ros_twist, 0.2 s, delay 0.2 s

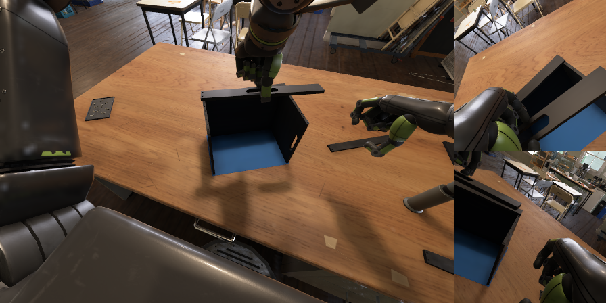R 425 -160 222, 2 29 -96, 89 42 15, 29, tips 16 16 107, 16 77 107, 6 44 74, -10 40 66, -21 39 60. L 419 68 276, -12 -5 -99, -91 -40 13, 16, tips 17 -25 107, 17 -66 108, 6 -45 63, -10 -43 56, -22 -42 51. Base. Camera 90 24 504, 56 21 -80, 35 -94 0

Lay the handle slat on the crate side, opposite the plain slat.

right_twist: {linear: {x: 0.000, y: 0.000, z: 0.000}, angular: {x: 0.00, y: 0.00, z: 0.00}}
right_gripper: {position: 0.029}
right_thumb: {thumb_x: 0.000, thumb_y: 0.000, thumb_z: 0.000}
right_index: {index_x: 0.000, index_y: 0.000, index_z: 0.000}
right_middle: {middle_x: 0.000, middle_y: 0.000, middle_z: 0.000}
right_ring: {ring_x: 0.000, ring_y: 0.000, ring_z: 0.000}
right_little: {little_x: 0.000, little_y: 0.000, little_z: 0.000}
left_twist: {linear: {x: -0.012, y: -0.006, z: -0.106}, angular: {x: 0.04, y: -0.11, z: 0.10}}
left_gripper: {position: 0.001}
left_thumb: {thumb_x: 0.000, thumb_y: 0.000, thumb_z: 0.000}
left_index: {index_x: 0.000, index_y: 0.000, index_z: 0.000}
left_middle: {middle_x: 0.000, middle_y: 0.000, middle_z: 0.000}
left_ring: {ring_x: 0.000, ring_y: 0.000, ring_z: 0.000}
left_little: {little_x: 0.000, little_y: 0.000, little_z: 0.000}
cmd_vel: {linear: {x: 0.000, y: 0.000}, angular: {z: 0.00}}
